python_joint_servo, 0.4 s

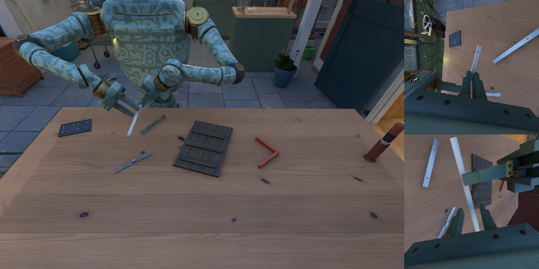R joints 92 38 -96 104 -87 49 -137, 472 -14 198, 0 70 -71, 0 71 70, 36. L joints 61 37 -62 119 101 -74 89, 407 7 193, -1 -71 -70, 0 70 -71, 6. Torso joints 307. Base. Camera 1120 262 690, -72 1 -69, 0 100 1
right.servo_j([1.602, 0.663, -1.674, 1.823, -1.514, 0.850, -2.395])
right.gripper.move(0.036)
left.servo_j([1.058, 0.654, -1.088, 2.072, 1.768, -1.289, 1.553])
left.gripper.move(0.006)
torso.move(0.307)
base.move(0.000, 0.000, 0.000)

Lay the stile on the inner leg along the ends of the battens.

right.servo_j([1.684, 0.798, -1.647, 1.882, -1.456, 0.986, -2.419])
right.gripper.move(0.041)
left.servo_j([1.058, 0.654, -1.088, 2.072, 1.768, -1.289, 1.552])
left.gripper.move(0.000)
